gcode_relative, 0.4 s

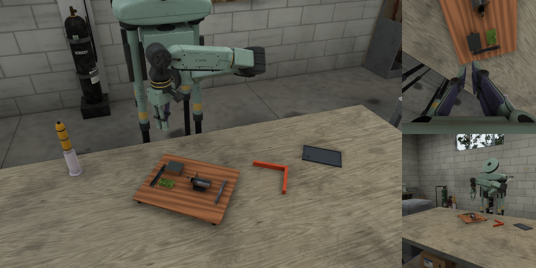R 519 -94 203, 1 -1 -100, 62 -78 1, 12. Base. Camera 1392 -207 779, -78 22 -58, 28 96 -1

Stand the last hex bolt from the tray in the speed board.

G91 G1 X21.8 Y89.7 Z-17.5 A0.2 B0.2 C17.2 S12.3
